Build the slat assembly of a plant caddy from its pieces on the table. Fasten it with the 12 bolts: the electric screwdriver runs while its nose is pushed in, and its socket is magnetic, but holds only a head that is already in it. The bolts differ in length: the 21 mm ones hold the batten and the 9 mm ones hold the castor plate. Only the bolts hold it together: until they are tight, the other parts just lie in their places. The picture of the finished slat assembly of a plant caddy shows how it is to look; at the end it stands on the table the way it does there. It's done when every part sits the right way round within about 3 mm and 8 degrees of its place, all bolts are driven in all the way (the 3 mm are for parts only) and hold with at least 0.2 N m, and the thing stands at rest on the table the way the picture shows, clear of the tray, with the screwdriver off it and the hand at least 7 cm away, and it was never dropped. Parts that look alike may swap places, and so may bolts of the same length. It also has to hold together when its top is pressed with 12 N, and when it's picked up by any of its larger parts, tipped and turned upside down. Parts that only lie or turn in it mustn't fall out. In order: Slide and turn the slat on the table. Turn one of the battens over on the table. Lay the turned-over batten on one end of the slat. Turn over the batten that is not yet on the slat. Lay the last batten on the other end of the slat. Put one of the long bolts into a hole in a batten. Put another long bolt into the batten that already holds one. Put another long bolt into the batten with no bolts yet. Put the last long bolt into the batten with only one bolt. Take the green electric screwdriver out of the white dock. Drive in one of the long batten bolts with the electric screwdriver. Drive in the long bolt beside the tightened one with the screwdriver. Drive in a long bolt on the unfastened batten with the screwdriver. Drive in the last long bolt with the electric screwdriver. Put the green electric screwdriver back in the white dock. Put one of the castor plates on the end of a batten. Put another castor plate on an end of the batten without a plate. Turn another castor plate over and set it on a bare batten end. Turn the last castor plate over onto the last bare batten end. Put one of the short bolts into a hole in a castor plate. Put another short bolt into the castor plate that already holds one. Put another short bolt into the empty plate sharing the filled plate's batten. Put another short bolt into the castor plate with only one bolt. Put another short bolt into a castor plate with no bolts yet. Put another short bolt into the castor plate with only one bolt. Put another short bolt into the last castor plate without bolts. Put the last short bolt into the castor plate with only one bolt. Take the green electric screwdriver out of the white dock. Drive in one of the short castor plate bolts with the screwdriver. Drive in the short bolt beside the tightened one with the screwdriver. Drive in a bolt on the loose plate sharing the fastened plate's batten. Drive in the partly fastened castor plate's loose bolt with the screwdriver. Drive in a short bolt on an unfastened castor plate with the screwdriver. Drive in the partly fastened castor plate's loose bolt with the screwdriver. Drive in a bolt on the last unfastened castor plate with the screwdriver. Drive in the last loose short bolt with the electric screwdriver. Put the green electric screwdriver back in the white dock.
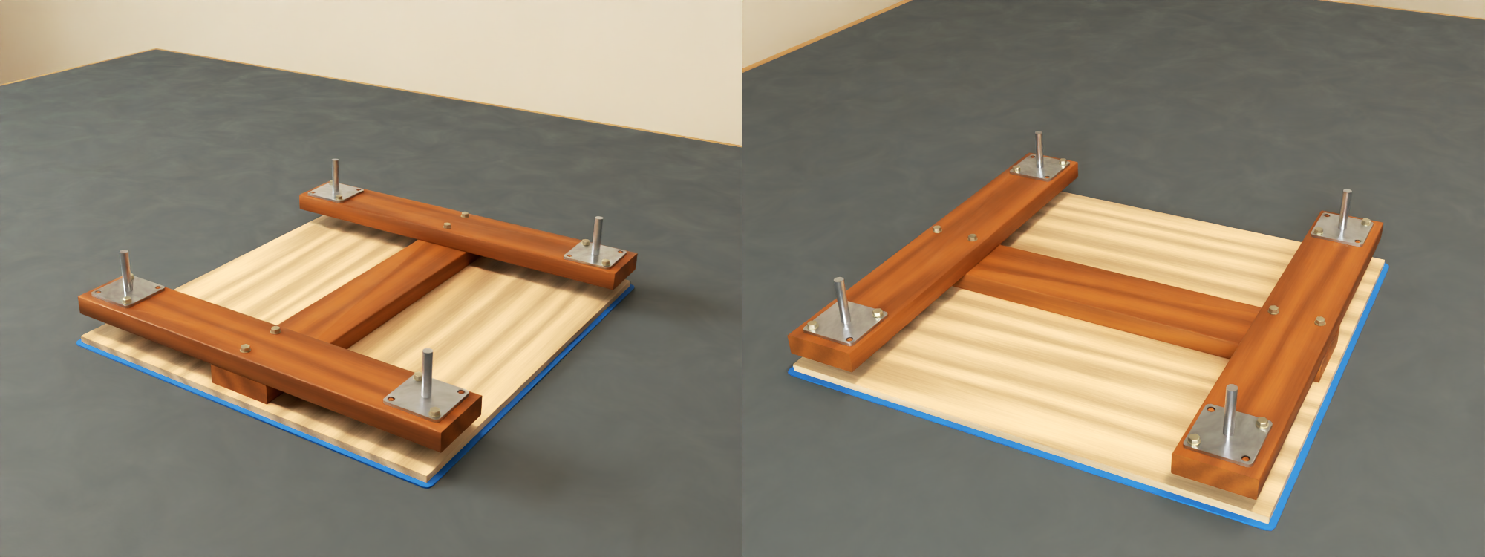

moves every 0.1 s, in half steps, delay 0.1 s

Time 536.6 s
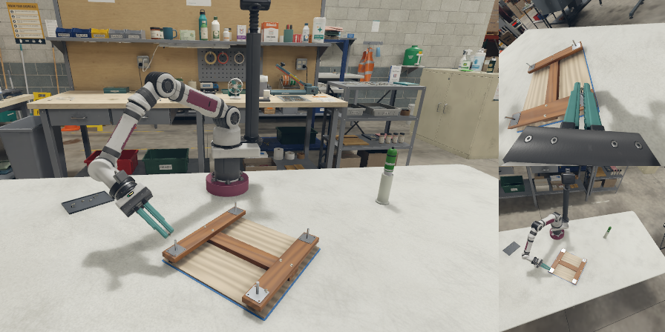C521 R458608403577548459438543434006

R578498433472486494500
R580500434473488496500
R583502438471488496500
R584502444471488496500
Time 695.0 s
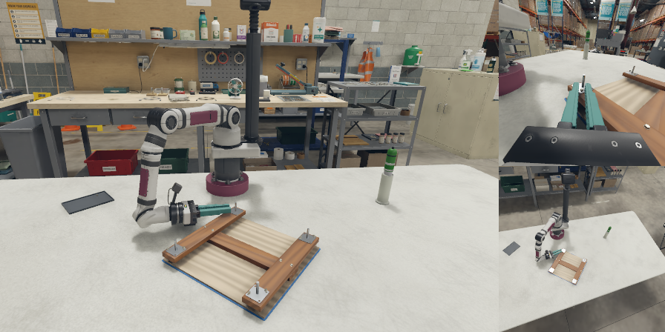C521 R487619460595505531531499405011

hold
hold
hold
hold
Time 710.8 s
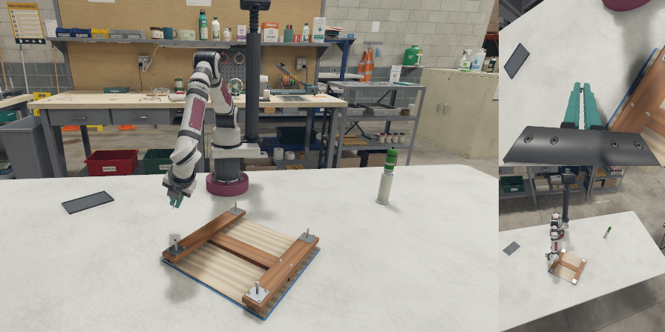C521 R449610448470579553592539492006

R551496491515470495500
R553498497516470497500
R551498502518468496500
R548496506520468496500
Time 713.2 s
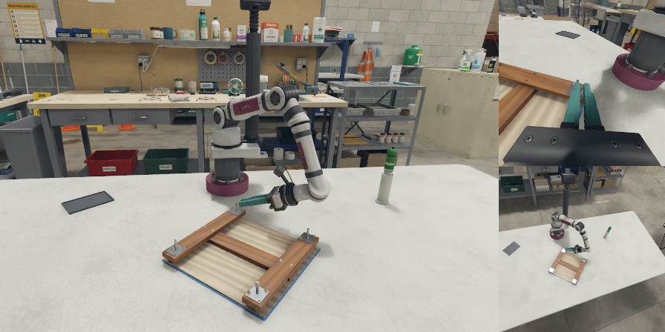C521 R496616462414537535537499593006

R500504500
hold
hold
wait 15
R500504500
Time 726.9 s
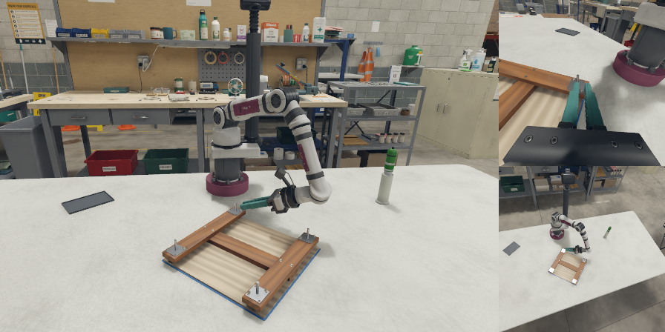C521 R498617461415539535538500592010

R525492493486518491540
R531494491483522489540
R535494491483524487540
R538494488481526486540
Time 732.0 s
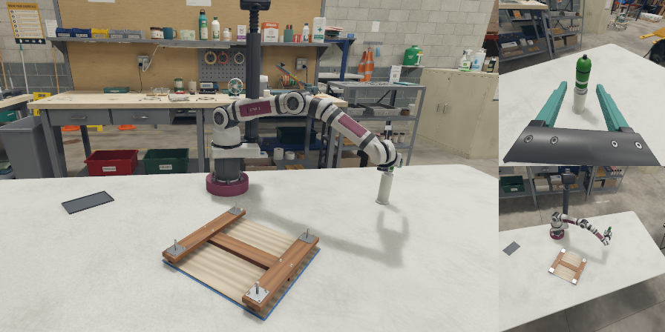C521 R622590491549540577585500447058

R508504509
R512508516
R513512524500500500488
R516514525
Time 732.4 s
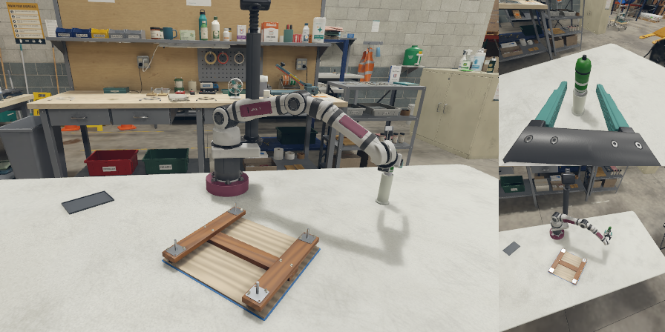C521 R624591493549540577585500447058

R515514523
R512514520
R512510518
R509506514
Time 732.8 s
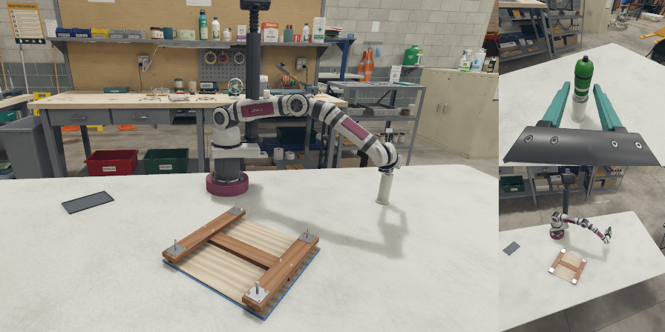C521 R627594498548541578585500447046

R506506511
hold
R502500502
R500500500500500500460
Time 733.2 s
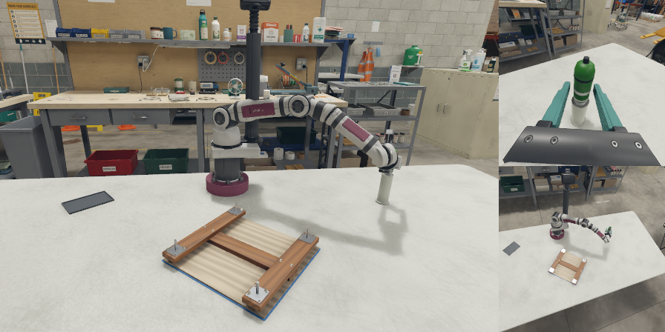C521 R628595501549541577585500447046

R500500500500500500460
R500498500500500500460
R500500500500500500466
hold
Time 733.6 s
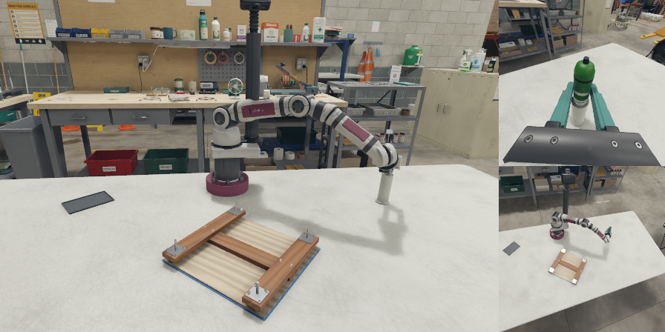C521 R628595501549540577585500447031

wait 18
R500498500
R500492500
R502482500
R502470500
R502454502
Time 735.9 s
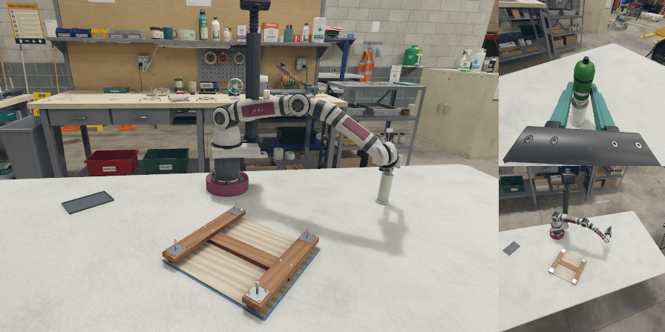C521 R628593501549541577585500447031

R500440502
R500428502
R500420500
R495420497
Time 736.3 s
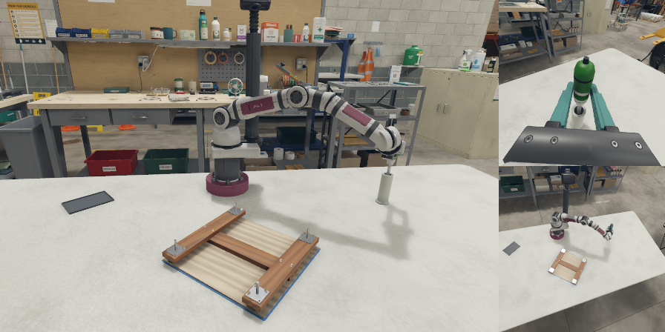C521 R629581501549541577585500447031

R488428492498500500500
R476442485496498501500
R459464470492496502500
R440484457488494502500
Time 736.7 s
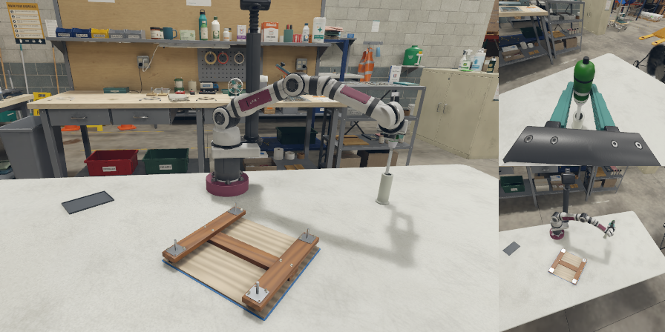C521 R625565498548543576585499447031

R423498453484492503500
R410506451482490504500
R402510451481488506500
R398514454481486506500
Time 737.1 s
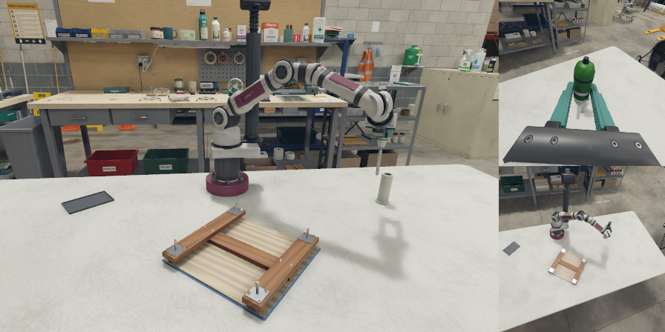C521 R610564489545551573587495451031

R399512456483484506500
R399512456483480506500
R399514458483478506500
R398516462483478506500
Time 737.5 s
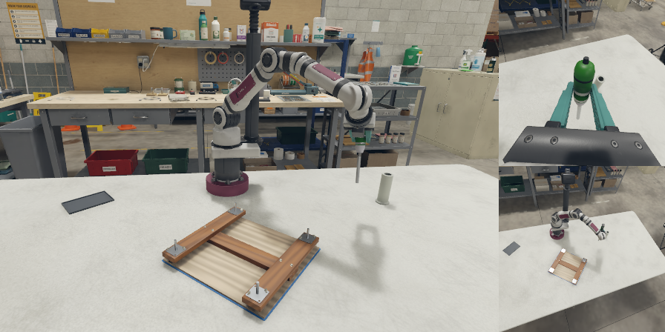C521 R588567479536563569592491461031

R397516466483476506500
R398514470485472507500
R398516472488470509500
R396516473489466508500
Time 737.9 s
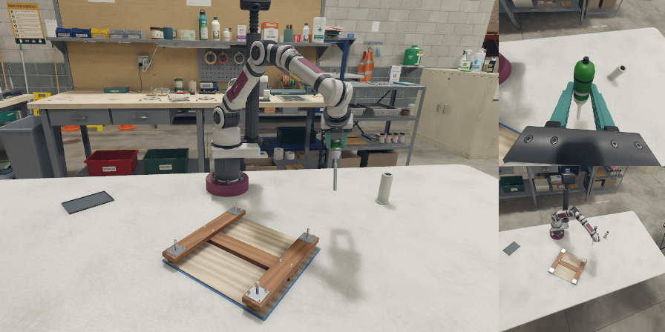C521 R564570471520573565598491481031

R397514475491464508500
R404512473492464510500
R412512469494462511500
R421512465496462509500
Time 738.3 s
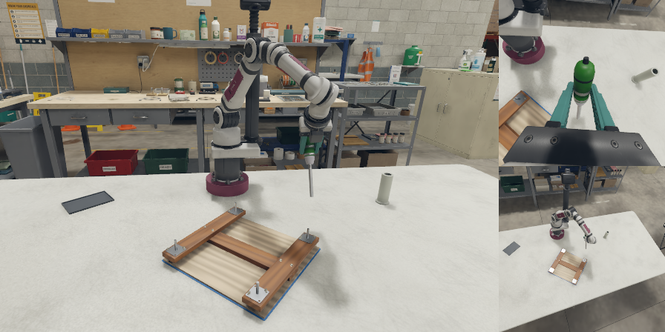C521 R545573466503578563600495502031

R429512462496462509500
R431512463498462511500
R429514472504464511500
R427512485509466512500
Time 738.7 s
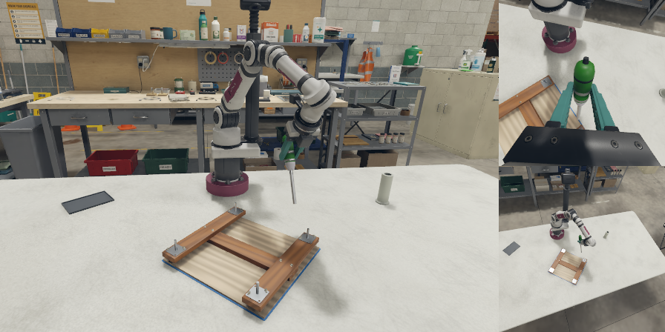C521 R529576459481579558596502529031

R428508499513468516500
R430504508518470517500
R431502514522472516500
R434502518524474515500
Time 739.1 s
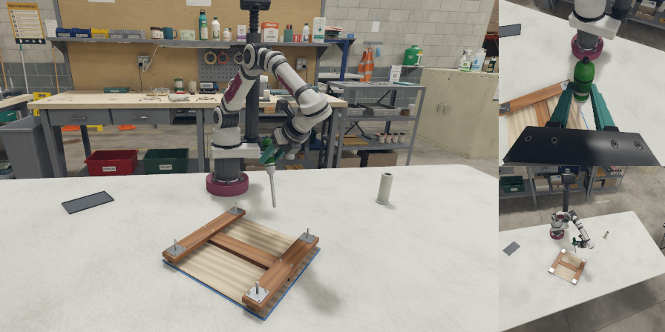C521 R513577458460570558586507551031

R439502521526476517500
R447502521528478515500
R455502522527480513500
R463504518523482512500
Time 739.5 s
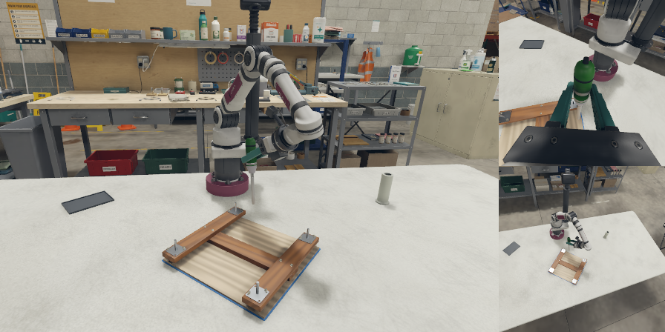C521 R500578462443554562575505566031

R472508514519486510500
R481512508512490508500
R491510504
R498508502502498500500
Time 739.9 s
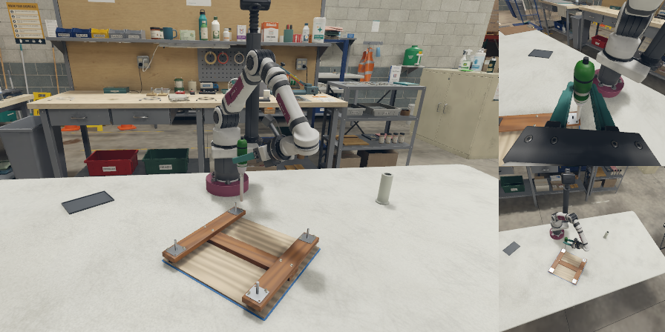C521 R494580465433541561568501574031

hold
hold
hold
hold
hold
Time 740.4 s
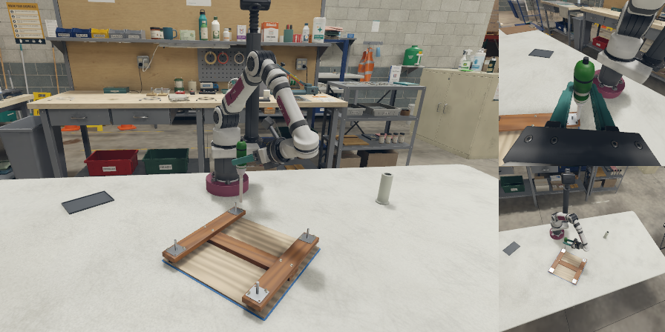C521 R494581465432541561567500574031

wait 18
R500502498
R501506496
R501512494
R501516494
R503516493
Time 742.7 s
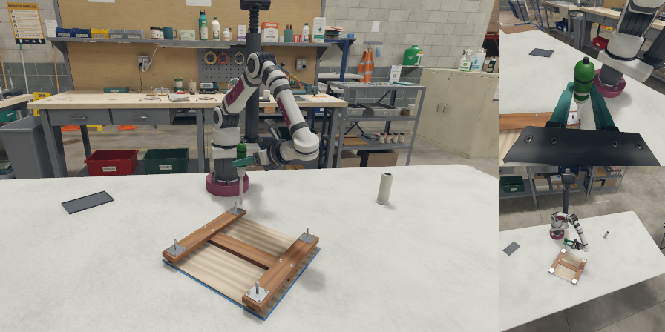C521 R494582465432541561567500574031

R503512495
R502508500
R500506500
R500508498
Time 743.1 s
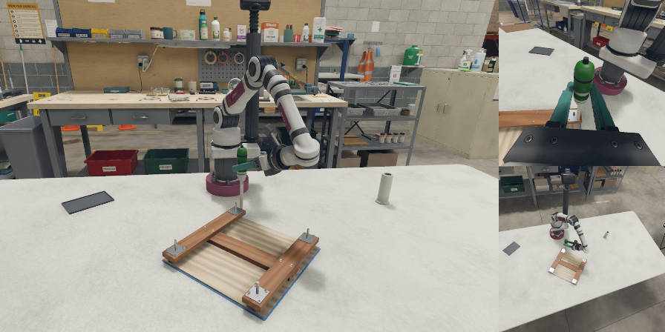C521 R494585464432541561567500574031

R502508498
R502508500
R500510502
hold
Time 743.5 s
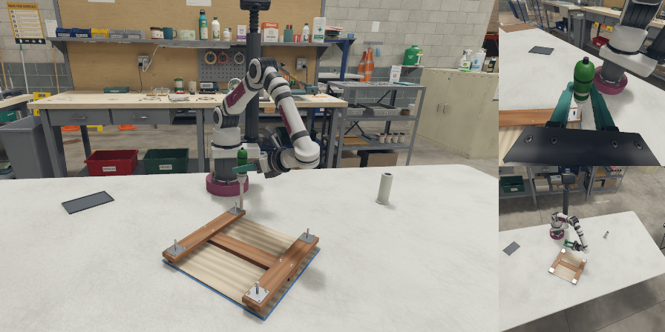C521 R494587464432540561567500574031

R498506502
R498506502
hold
R500506502
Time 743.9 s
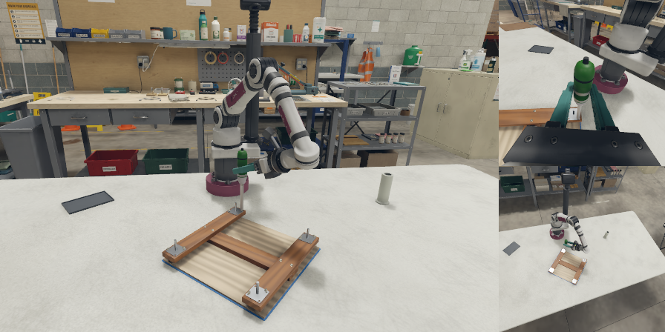C521 R494587464432541561567500574031

hold
hold
hold
hold
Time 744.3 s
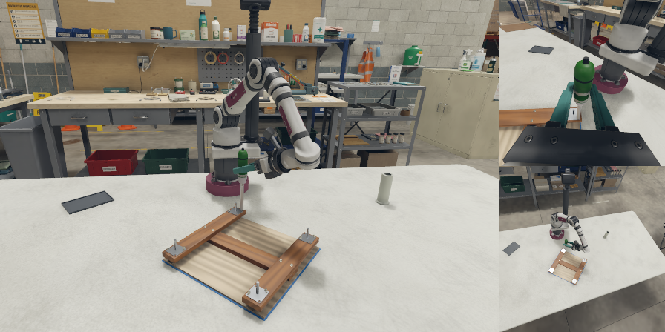C521 R495587464432541561567501574031

hold
R496508501
hold
R498510502
hold
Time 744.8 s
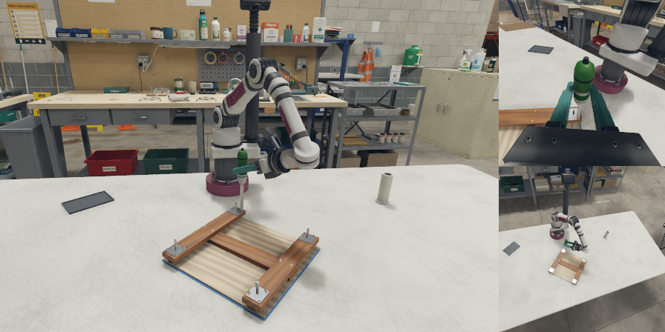C521 R494587464432541561567500574031

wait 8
R496508501
R498504500
R498500500
R500496500
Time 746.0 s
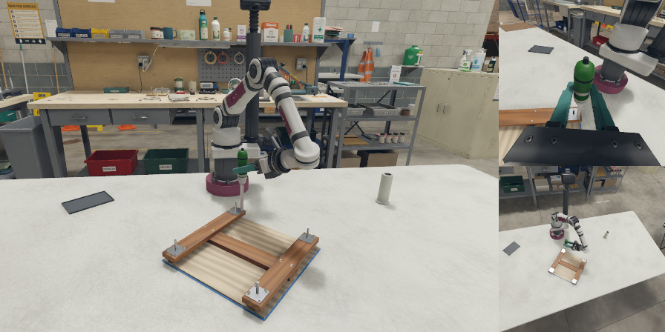C521 R494587464432541561567500574031

R500494500
R500496498
R500502498
R502506500
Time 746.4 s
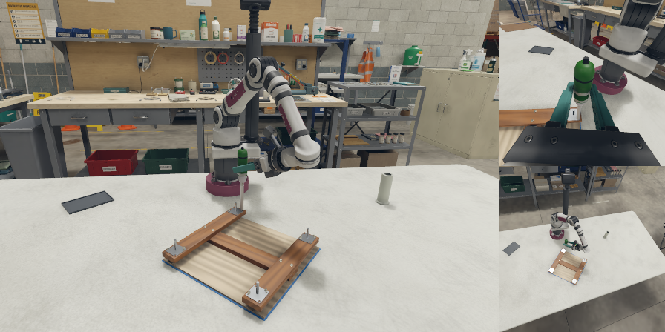C521 R494586464432541561567500574031

R502506500
R500506500
R500506500
R500506502
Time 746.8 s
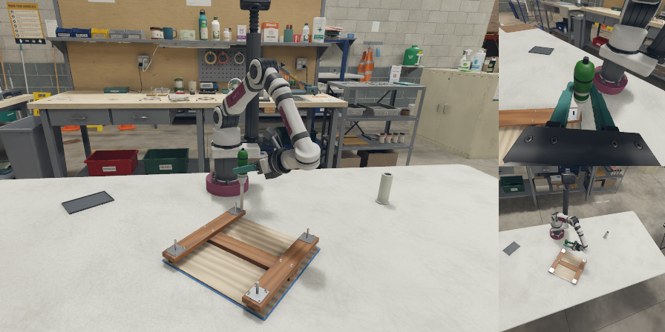C521 R494587464432540561567500574031

hold
R500502502
R498502502
R498504502
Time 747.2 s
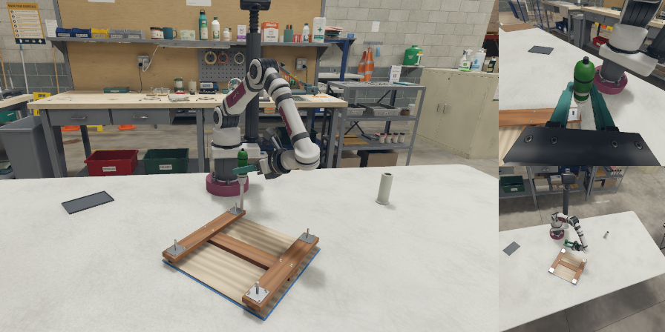C521 R494587464432540561567500574031

hold
hold
R500502500
R500504500
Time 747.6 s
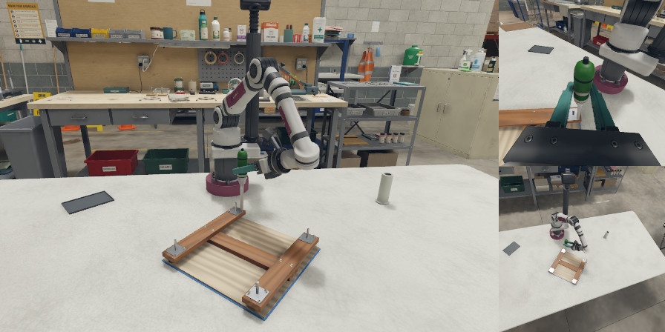C521 R494588464432541561567500574031

hold
hold
R500504500
hold
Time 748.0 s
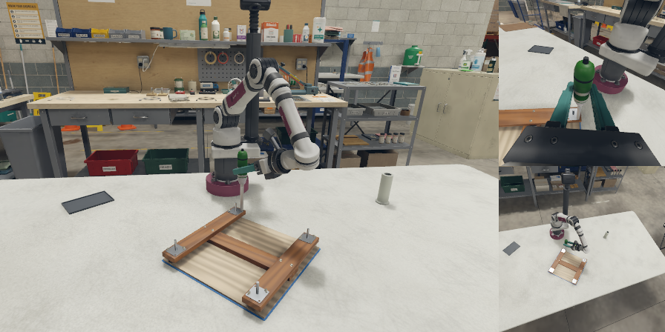C521 R494588464432541561567500574031

hold
hold
hold
hold
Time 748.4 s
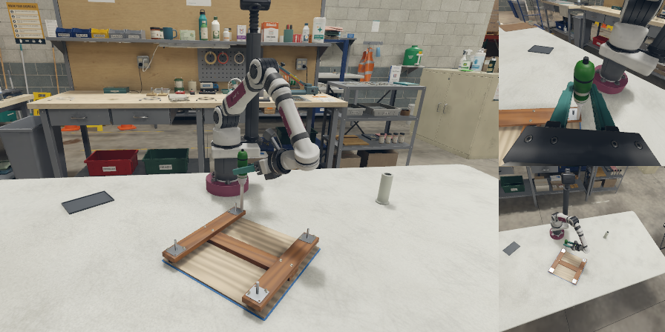C521 R494588464432540561567500574031

hold
hold
hold
hold
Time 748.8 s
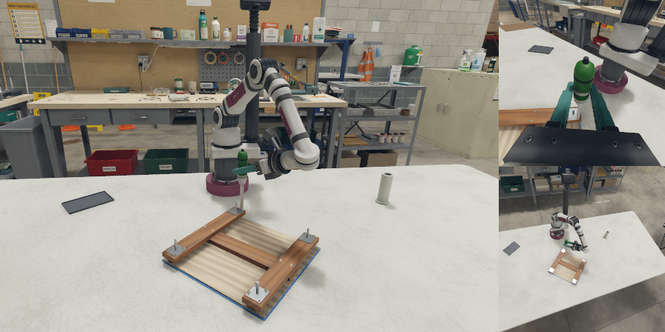C521 R494588464432540561567500574031

hold
R500504500
hold
hold
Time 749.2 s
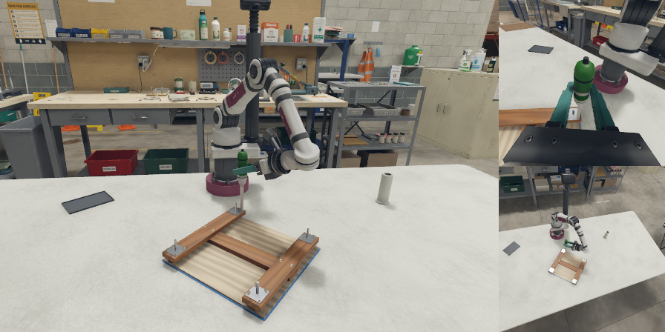C521 R494588464432540561567500574031

R500504500
hold
R500504500
hold
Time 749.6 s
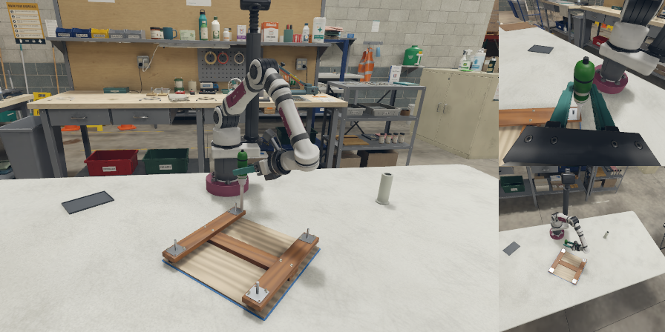C521 R494588464432540561567500574031

hold
R500504500
hold
hold
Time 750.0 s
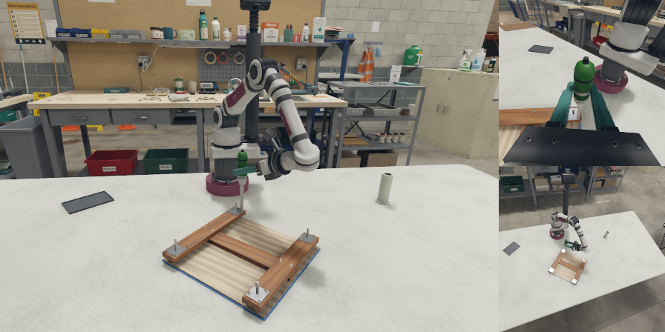C521 R494588464432540561567500574031

hold
hold
hold
hold
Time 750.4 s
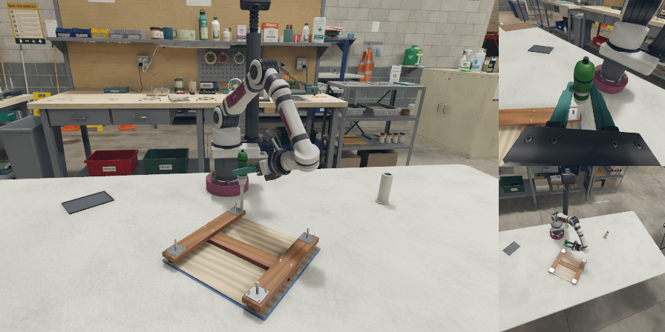C521 R494588464432540561567500574031

hold
hold
hold
hold
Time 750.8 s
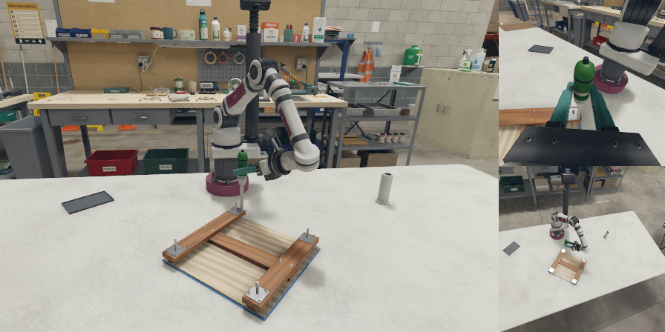C521 R494588464432540561567500574031

hold
hold
hold
hold
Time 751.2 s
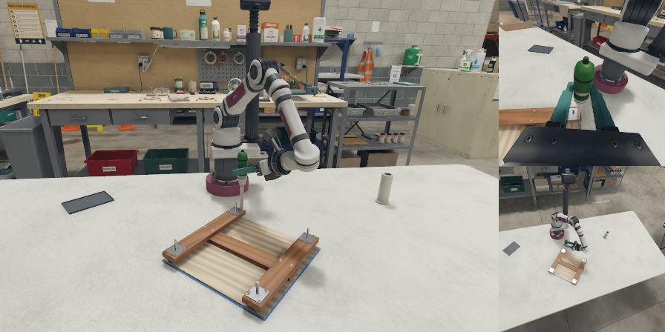C521 R494588464432540561567500574031

R500502500
R500498500
R500492500
R500486500
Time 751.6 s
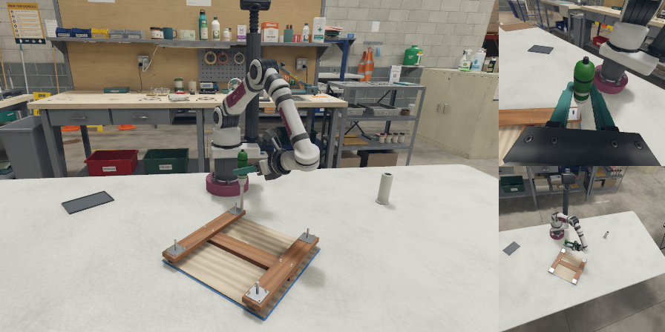C521 R494588464432540561567500574031

R498476498498500498500
R497462496495500497500
R491452498493500495500
R485444497489500494500
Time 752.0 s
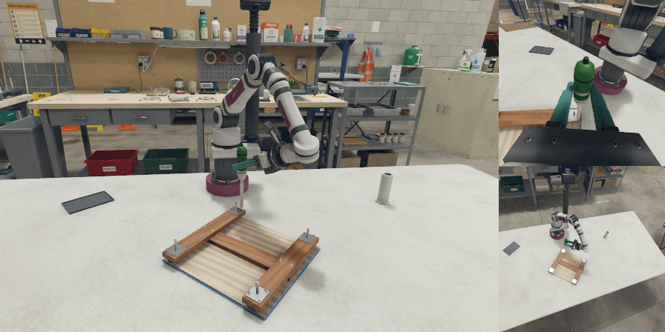C521 R494583464433543560567500574031

R479450496489500496500
R473466497494500499500
R469490498502500502500
R471514500509500506500
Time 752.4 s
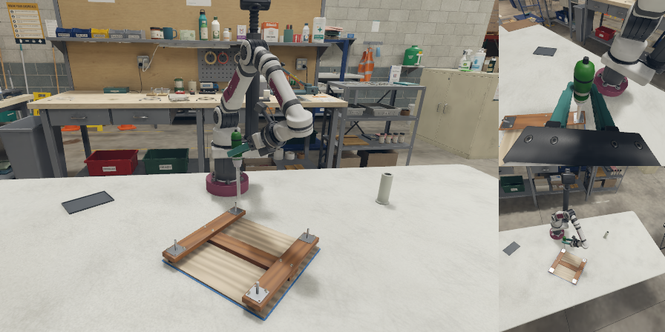C521 R489573463435550557567504574031

R476528501512500508500
R484534501511500506500
R490528502507500503500
R496518501502500502500
